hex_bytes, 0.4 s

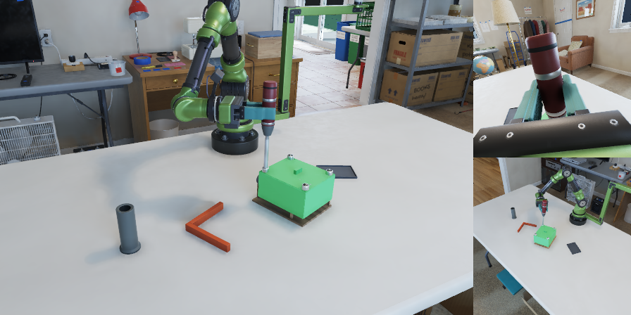R 88 318 910, 99 -1 -13, -13 -8 -99, 34. Camera 581, 0 44 90, 100 -1 0

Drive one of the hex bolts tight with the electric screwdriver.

800800800800800800FFF
